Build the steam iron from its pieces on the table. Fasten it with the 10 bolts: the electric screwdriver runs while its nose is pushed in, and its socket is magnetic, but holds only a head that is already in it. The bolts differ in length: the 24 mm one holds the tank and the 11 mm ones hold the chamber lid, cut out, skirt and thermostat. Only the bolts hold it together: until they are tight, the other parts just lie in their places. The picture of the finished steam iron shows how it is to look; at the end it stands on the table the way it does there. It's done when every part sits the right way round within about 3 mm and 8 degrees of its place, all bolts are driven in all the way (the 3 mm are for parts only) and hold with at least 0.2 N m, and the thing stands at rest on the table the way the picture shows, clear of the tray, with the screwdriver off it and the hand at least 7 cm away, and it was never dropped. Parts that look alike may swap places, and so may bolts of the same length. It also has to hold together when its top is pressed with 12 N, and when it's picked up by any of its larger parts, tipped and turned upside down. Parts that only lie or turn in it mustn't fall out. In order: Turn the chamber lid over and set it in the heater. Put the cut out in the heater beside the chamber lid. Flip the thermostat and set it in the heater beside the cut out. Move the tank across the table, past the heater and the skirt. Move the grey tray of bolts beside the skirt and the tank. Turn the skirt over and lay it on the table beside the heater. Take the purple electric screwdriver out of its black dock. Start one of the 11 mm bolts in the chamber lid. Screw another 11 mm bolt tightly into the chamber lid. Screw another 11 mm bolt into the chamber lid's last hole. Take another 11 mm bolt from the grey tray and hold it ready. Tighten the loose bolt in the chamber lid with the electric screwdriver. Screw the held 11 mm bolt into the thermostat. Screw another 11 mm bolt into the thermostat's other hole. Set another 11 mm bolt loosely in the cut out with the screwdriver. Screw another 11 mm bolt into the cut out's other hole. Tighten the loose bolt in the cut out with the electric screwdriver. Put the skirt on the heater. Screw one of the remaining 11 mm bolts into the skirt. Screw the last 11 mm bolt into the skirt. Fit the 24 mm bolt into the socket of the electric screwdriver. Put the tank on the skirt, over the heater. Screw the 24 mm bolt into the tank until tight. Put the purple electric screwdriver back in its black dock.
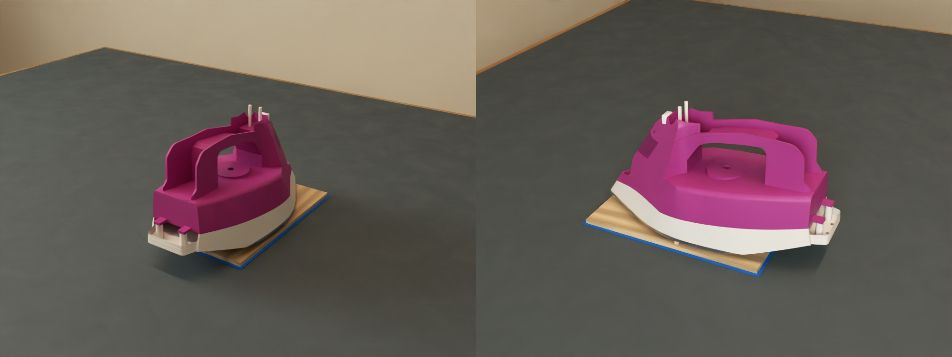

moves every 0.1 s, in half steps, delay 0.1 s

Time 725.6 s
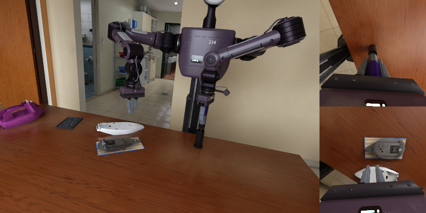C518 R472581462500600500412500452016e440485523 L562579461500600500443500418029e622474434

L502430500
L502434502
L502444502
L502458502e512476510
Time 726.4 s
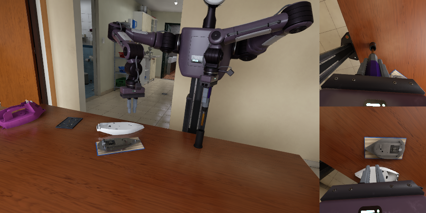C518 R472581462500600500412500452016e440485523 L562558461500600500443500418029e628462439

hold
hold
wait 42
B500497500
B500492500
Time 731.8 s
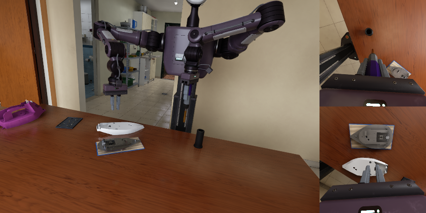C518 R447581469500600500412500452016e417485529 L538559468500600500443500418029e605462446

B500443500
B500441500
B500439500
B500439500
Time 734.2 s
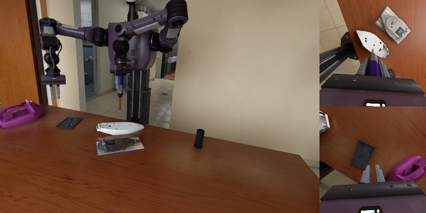C518 R360581494500600500412500452016e328485554 L451558493500600500443500418029e517462471

hold
hold
hold
hold
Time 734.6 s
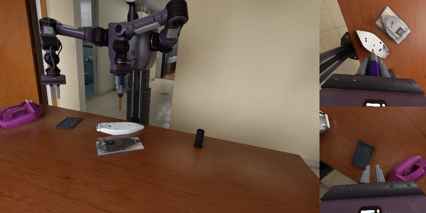C518 R361581494500600500412500452016e328485554 L451558493500600500443500418029e517462471

hold
hold
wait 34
R502492502500504500500
R504478501500512500500
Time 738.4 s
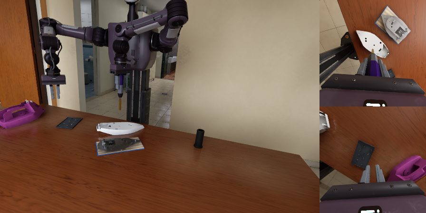C518 R360581494500600500412500452016e328485554 L451558493500600500443500418029e517462471

R508476501500530500503
R516498500500564500500
R520522501500590500500
R522532499500600502500
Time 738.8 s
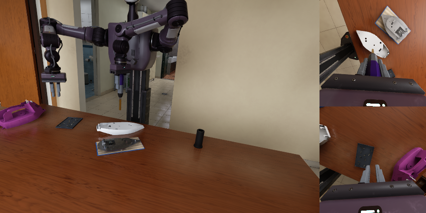C518 R362578494500600500403501477016e328485554 L451558493500600500443500418029e517462471

R522532499500604502496e506510473
R522532499500606500500
R522530501500604500491
R522530501500604500500
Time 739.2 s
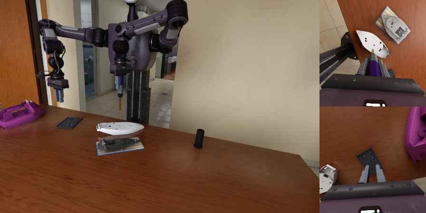C518 R366586493500600500414500552019e329488550 L451559493500600500443500418029e517463472

R520532501498606500500e505516477
R520532501500606500500
R522532499500604500500
R522534499500604502500
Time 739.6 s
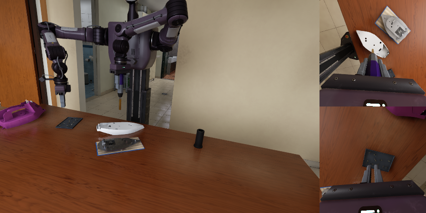C518 R371593493501600500477500597009e330492546 L451558493500600500443500418029e517461471

R522530499500604502500e509522479
R520530499500604500500 Le504506501
R522532501498604500500e508524483
R522532501500606500500
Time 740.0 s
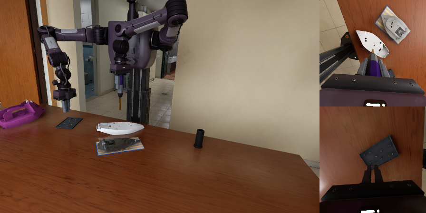C518 R375600492500600500553500585009e331498542 L451558493499600500443500418029e517462471

R522530497500600500500
R518540502500590500500
R514542500500570500500
R508538501500536500500e510520485
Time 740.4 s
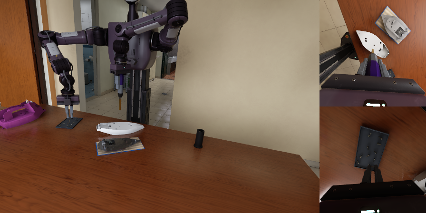C518 R380608492500600500597500526009e334505539 L451558493500600500443500418029e517462471

R504530501
R502514500
hold
R502498502498500500500
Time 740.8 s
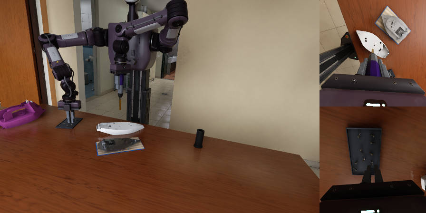C518 R380615492500600500599500510009e335508537 L451558493500600500443500418029e517463471

hold
R500498502
hold
hold
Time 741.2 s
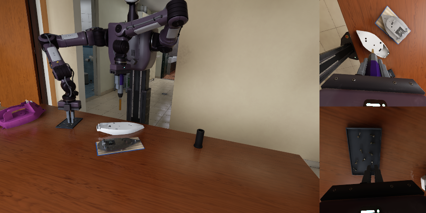C518 R380615492500600499599500510009e335508538 L451558493500600500443500418029e517463471

hold
hold
hold
hold
hold
hold
R502498502
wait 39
R500506502500506500500
R498518502500516500500
R500522502500514500500
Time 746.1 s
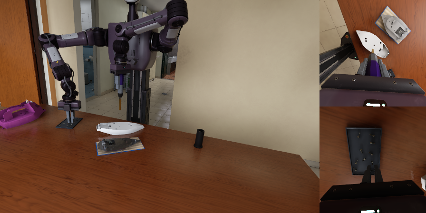C518 R380616492500600499600500508009e335508538 L451558493500600500443500418029e517463471

R500518502
R500510502
hold
hold
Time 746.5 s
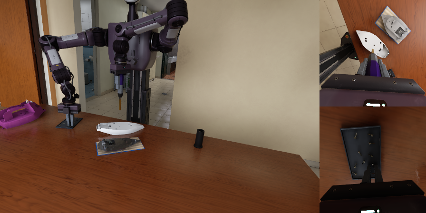C518 R380620492500600500600500502009e335510537 L451558493500600500443500418029e517463471

R502500502500500502491
hold
hold
hold
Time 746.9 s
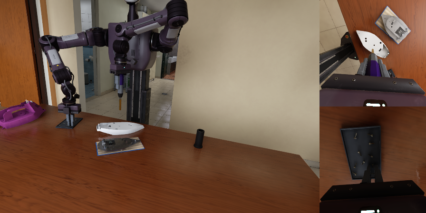C518 R380620492499600500600501502008e336510537 L451558493500600500443500418029e517463471

hold
hold
hold
hold
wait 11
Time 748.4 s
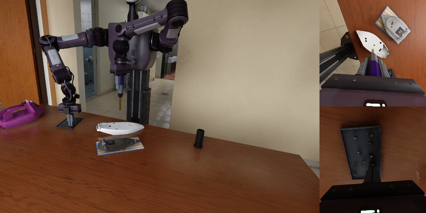C518 R380620492500600500600500502002e336510537 L451558493500600500443500418029e517463471

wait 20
R502496502 L502496502
R502480502 L500480498
R502460500500498498500 L493466493500496500500
R511446494493476495500 L474472469500488500500
R523444489483450492500e485468522 L452488444500480500500
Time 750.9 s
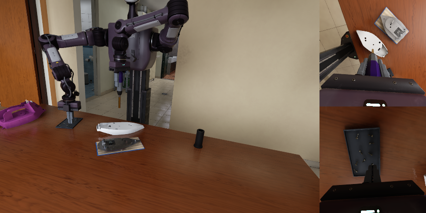C518 R380614492501600499600499505002e335509538 L450554491500600500445500416029e518461472

R534462483475428491500 L438498428500476500500
R540482481469414492500 L433500424498474500500e443504498
R544490480463408495500 L440500429498476500500e443490508
R544488480457408498500 L449498438498478500500e447486511
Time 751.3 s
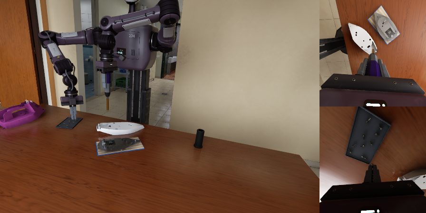C518 R388608488512598483581501559002e331504544 L436554475500600501462501408029e508462471

R544486480454410504500 L464496454498484502500
R546488480451412509500 L476496473498490502500
R546488480447414513500e496502519 L490498487
R544488480444418516500 L499498496500498500500
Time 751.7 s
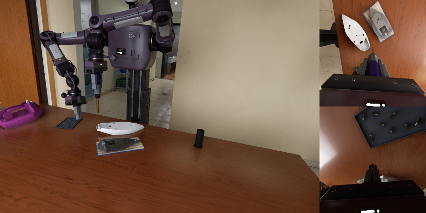C518 R397605483527589463526530592002e329504551 L428554466500600500471500404029e500460473

R544488482440420520500
R542488482437424525500
R542486480433428529500
R542488482432432531500
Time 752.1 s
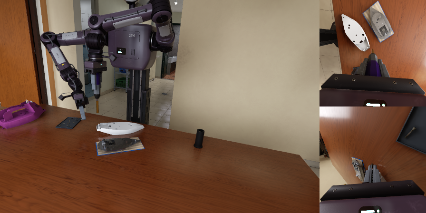C518 R406603479541574446468567567002e329505554 L428554466500600500472500404029e499460472

R542488482428438536500e508538497
R542486482424442538500
R542486484423448541500
R542484482421452545500e519540477
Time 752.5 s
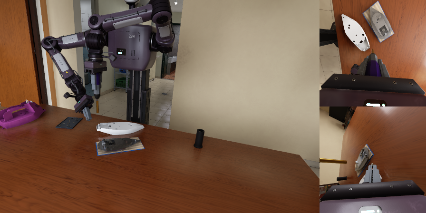C518 R414600474552553433430571502002e330512553 L428554466500600500472500404029e499461473

R540486484422460547500
R540484484420464547500
R540486483424470547500e529548476
R540490481433478541500e530550484
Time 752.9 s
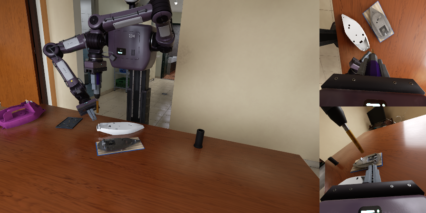C518 R423597470559529425419528448002e335521547 L428554466500600500472500404029e499461473

R534496479459488526500
R525500478483496510500
R516502486
hold
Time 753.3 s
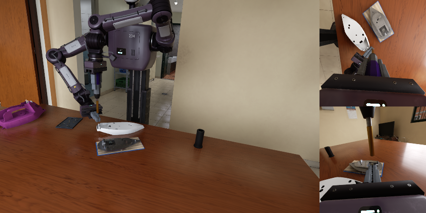C518 R429597465561519423422500438002e341529543 L428554466500600500472500404029e499461473

hold
R500498502
hold
hold
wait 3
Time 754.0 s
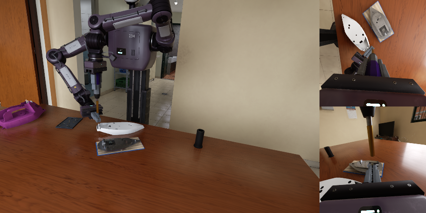C518 R429597465561519423422500438002e341529543 L428554466500600500472500404029e499461473

hold
R502498502500498500509
hold
R502500502500500500500
hold
R502498502500500500509
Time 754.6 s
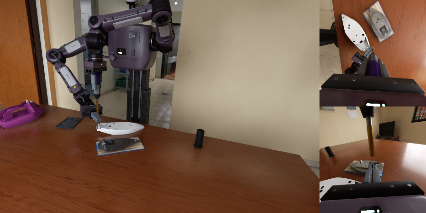C518 R429597465561519423422500437002e341529543 L428554466500600500472500404029e499461473

hold
R502498502500500500509
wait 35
L504506501
L508522501
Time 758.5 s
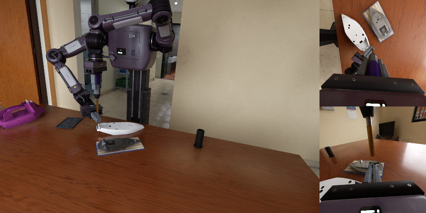C518 R429597465561519423422501438003e341529543 L428554466500600500472500404029e499461473

L510528501
L508520501
L506512501
L504506501
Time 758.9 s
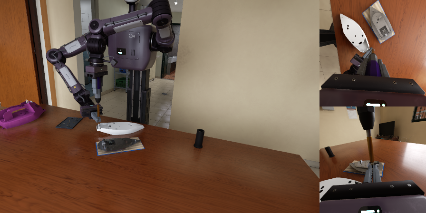C518 R429597465561519423422501438003e341529543 L429560465500600500472500404029e499463471

L504504501
L502504502
L502506502e494500501
L502506502
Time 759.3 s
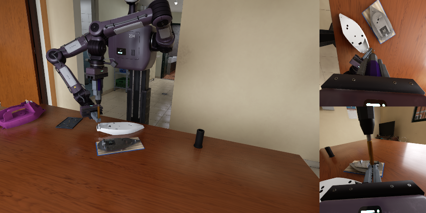C518 R429597465561519423422501438003e341529543 L429561465500600500472500404029e499464471

R502494500496500497500
R504494499489500493509
R504494499487500490500
R504494499487500490500
